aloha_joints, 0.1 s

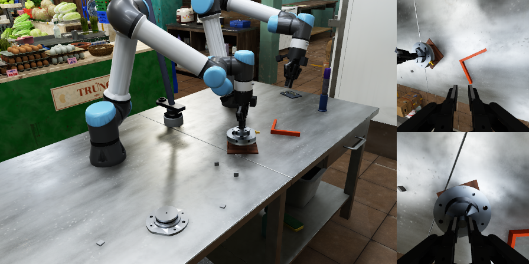R joints 37 18 105 122 90 14, 424 26 117, -1 -1 -100, -39 92 0, 17. L joints -16 -13 119 101 71 -17, 465 314 230, 0 -35 -94, 0 94 -35, 20. Camera 1184 -959 673, -65 62 -43, 70 71 -4
[-0.283, -0.222, 2.083, 1.762, 1.234, -0.303, 0.24, 0.649, 0.311, 1.824, 2.128, 1.564, 0.244, 0.20]

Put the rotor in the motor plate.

[-0.283, -0.222, 2.083, 1.762, 1.234, -0.303, 0.24, 0.649, 0.317, 1.830, 2.139, 1.564, 0.244, 0.00]
